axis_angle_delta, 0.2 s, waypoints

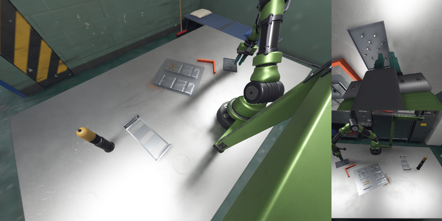R 219 -401 38, 0 0 -100, -85 -52 0, 20. Camera 31 455 531, 39 -35 -85, -66 -75 0

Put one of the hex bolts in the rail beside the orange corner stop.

position: -0.5 -0.6 -1.0; rotation: -0.55 0.60 0.59 0.5
